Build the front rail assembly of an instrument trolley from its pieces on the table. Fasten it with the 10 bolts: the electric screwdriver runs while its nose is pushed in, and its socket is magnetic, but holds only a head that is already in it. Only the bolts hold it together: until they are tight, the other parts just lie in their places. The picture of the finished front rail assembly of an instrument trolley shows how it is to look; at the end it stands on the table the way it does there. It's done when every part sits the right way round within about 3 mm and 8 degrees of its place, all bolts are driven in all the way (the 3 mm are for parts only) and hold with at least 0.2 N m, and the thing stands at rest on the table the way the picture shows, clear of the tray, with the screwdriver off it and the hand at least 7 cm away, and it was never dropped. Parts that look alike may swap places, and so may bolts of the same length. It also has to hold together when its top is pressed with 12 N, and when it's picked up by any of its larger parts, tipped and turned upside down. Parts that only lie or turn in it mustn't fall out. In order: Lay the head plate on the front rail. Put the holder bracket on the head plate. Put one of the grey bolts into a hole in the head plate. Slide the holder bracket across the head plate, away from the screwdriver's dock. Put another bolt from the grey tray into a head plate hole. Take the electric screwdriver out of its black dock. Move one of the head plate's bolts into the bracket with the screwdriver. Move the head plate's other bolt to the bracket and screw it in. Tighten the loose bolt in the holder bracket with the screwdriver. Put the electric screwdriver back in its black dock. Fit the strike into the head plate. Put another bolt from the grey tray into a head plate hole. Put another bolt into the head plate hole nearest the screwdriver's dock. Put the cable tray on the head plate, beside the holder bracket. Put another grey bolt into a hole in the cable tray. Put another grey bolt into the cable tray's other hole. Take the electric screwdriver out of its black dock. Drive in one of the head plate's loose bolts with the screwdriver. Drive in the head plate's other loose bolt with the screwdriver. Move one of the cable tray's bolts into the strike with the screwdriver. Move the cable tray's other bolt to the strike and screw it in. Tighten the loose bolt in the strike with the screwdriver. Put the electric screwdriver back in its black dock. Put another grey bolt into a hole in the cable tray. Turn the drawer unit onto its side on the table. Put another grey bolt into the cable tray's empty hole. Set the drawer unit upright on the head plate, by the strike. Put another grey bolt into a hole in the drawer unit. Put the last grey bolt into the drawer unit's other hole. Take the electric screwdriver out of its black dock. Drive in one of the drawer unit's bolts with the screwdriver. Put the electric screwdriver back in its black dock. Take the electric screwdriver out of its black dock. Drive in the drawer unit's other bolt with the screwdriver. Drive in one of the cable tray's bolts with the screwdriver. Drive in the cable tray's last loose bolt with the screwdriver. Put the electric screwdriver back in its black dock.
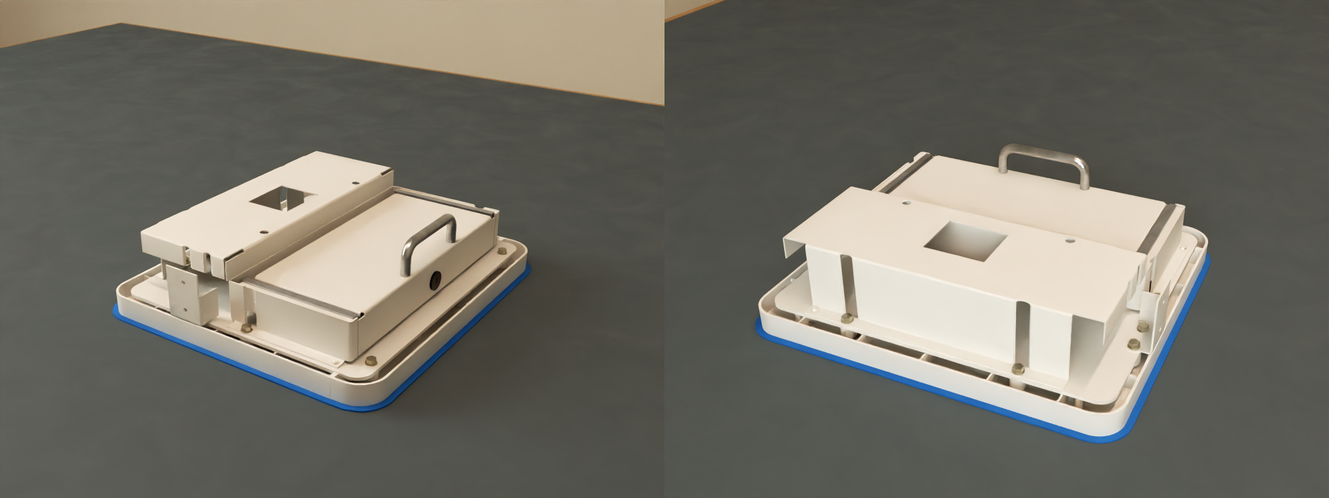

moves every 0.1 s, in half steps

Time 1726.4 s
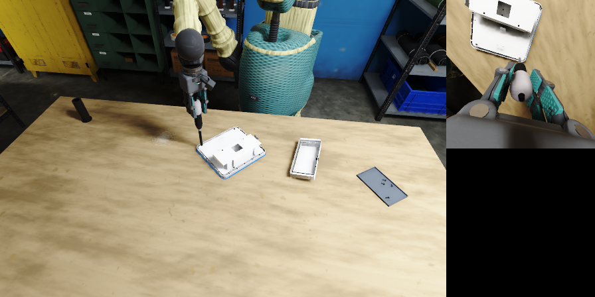C547 R480636421500600499420500439033e466553539

hold
R500500502
R500500502502494500500
R502498502502482500500
R502498500502470500500
